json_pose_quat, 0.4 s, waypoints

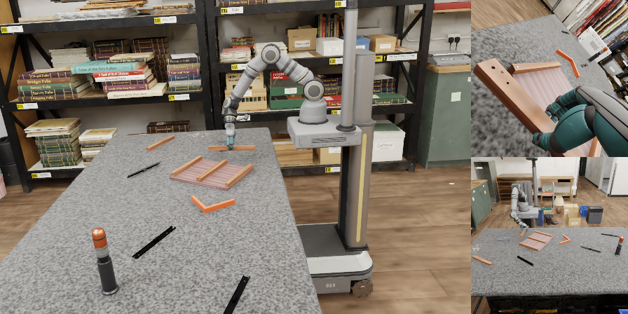R 468 51 80, 1 0 -100, 19 98 0, 21, tips 13 23 105, 18 56 105, 4 56 105. Base. Camera 440 1897 743, 1 -93 -36, -100 2 -6
{"arm": {"position": [0.468, 0.051, 0.080], "rotation": [0.003, 0.097, 0.995, -0.002], "gripper": 0.021, "thumb": [0.013, 0.023, 0.105], "index": [0.018, 0.056, 0.105], "middle": [0.004, 0.056, 0.105]}, "base": [0.000, 0.000, 0.000]}

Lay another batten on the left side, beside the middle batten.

{"arm": {"position": [0.460, 0.126, 0.077], "rotation": [0.004, -0.155, 0.988, 0.001], "gripper": 0.006, "thumb": [0.014, 0.033, 0.102], "index": [0.017, 0.050, 0.104], "middle": [0.003, 0.051, 0.103]}}
